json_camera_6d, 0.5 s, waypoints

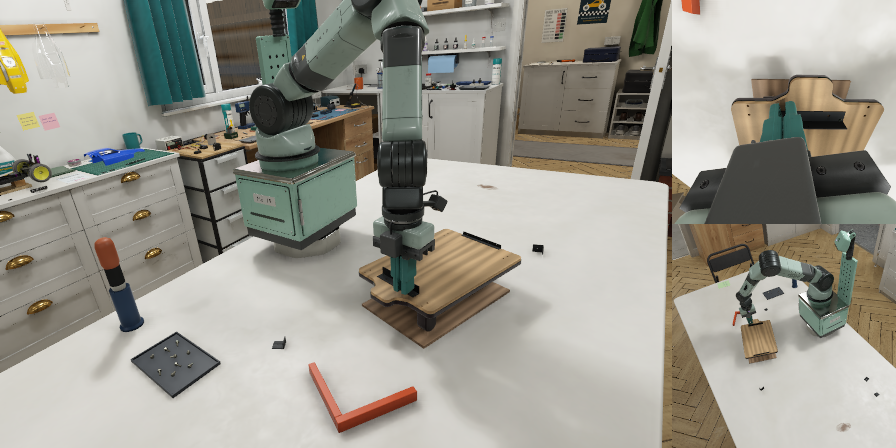R 122 108 733, 8 91 41, -74 -22 63, 6. Camera 517, -8 -91 -41
{"arm": {"position": [0.122, 0.108, 0.733], "rotation": [-0.668, 0.356, -0.653, -0.740, -0.225, 0.634], "gripper": 0.006}}

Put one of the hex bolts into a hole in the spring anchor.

{"arm": {"position": [0.122, 0.109, 0.734], "rotation": [-0.662, 0.353, -0.661, -0.745, -0.215, 0.632], "gripper": 0.000}}
